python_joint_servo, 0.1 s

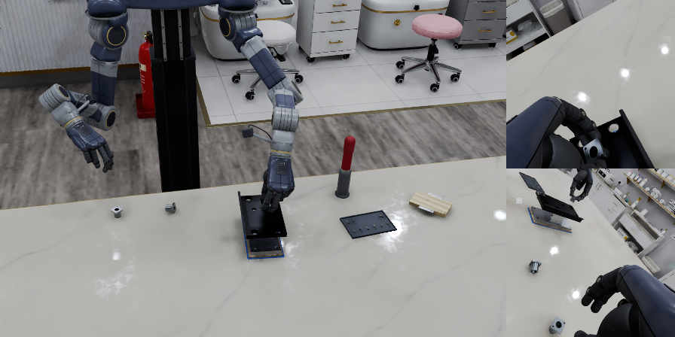R joints 63 16 -32 111 55 -98 -50, 424 -264 163, 15 14 -98, 75 63 21, 30, tips 15 24 125, 24 70 126, 6 69 126, -10 41 66, -21 39 59. L joints 24 60 -45 55 45 -71 16, 673 180 155, -14 -23 -96, -99 4 14, 21, tips 15 -28 124, 24 -64 125, 6 -64 125, -10 -43 56, -22 -42 51. Torso joints 592. Base. Camera 1909 -132 1149, -80 18 -57, 20 98 2
right.servo_j([1.101, 0.280, -0.557, 1.933, 0.954, -1.703, -0.865])
right.gripper.move(0.030)
right.move_thumb(0.015, 0.024, 0.125)
right.move_index(0.024, 0.070, 0.126)
right.move_middle(0.006, 0.069, 0.126)
right.move_ring(-0.010, 0.041, 0.066)
right.move_little(-0.021, 0.039, 0.059)
left.servo_j([0.411, 1.048, -0.792, 0.953, 0.779, -1.231, 0.276])
left.gripper.move(0.021)
left.move_thumb(0.015, -0.028, 0.124)
left.move_index(0.024, -0.064, 0.125)
left.move_middle(0.006, -0.064, 0.125)
left.move_ring(-0.010, -0.043, 0.056)
left.move_little(-0.022, -0.042, 0.051)
torso.move(0.592)
base.move(0.000, 0.000, 0.000)

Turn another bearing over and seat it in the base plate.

right.servo_j([1.099, 0.290, -0.559, 1.936, 0.930, -1.710, -0.855])
right.move_ring(-0.010, 0.040, 0.066)
right.move_little(-0.021, 0.039, 0.060)
left.servo_j([0.376, 1.076, -0.853, 0.864, 0.690, -1.100, 0.204])
left.gripper.move(0.007)
left.move_thumb(0.017, -0.044, 0.119)
left.move_index(0.023, -0.054, 0.123)
left.move_middle(0.006, -0.056, 0.122)
left.move_ring(-0.010, -0.042, 0.056)
left.move_little(-0.021, -0.042, 0.051)
torso.move(0.593)
